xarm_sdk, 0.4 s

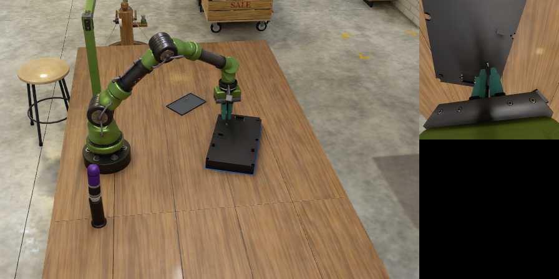R 456 125 837, 0 0 -100, -100 -6 0, 10. Camera 143 -1389 1902, 13 78 -61, 99 -14 3
arm.set_servo_cartesian([455.7, 124.6, 837.2, -179.8, 0.2, -86.4])
arm.set_gripper_position(92)

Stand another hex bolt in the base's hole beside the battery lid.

arm.set_servo_cartesian([456.8, 96.9, 821.6, -179.7, 0.1, -86.9])
arm.set_gripper_position(128)
